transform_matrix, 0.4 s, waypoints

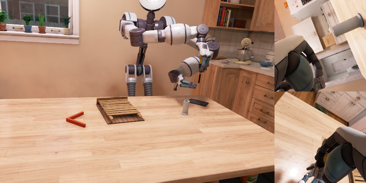R 791 148 301, -14 -2 -99, 96 -25 -13, 19, tips 22 39 153, 34 78 154, 9 80 154. L 783 135 167, 77 64 -7, -64 75 -18, 0, tips 24 -49 133, 28 -65 135, 9 -56 78. Base. Camera 2050 -702 539, -91 30 -29, 29 96 8
right matrix: 0.248 0.958 -0.144 0.791 0.967 -0.254 -0.024 0.148 -0.060 -0.133 -0.989 0.301; gripper: 0.019; thumb: 0.022 0.039 0.153; index: 0.034 0.078 0.154; middle: 0.009 0.080 0.154
left matrix: 0.057 -0.640 0.767 0.783 -0.181 0.748 0.638 0.135 -0.982 -0.175 -0.074 0.167; gripper: 0.000; thumb: 0.024 -0.049 0.133; index: 0.028 -0.065 0.135; middle: 0.009 -0.056 0.078
base: 0.000 0.000 0.000

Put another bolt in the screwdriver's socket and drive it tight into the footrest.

right matrix: 0.335 0.931 -0.145 0.783 0.940 -0.340 -0.010 0.142 -0.059 -0.133 -0.989 0.295; gripper: 0.005; thumb: 0.022 0.062 0.145; index: 0.032 0.070 0.152; middle: 0.008 0.067 0.149
left matrix: 0.058 -0.639 0.767 0.782 -0.180 0.749 0.638 0.135 -0.982 -0.175 -0.072 0.167; gripper: 0.001; thumb: 0.025 -0.054 0.130; index: 0.028 -0.062 0.134; middle: 0.009 -0.055 0.079
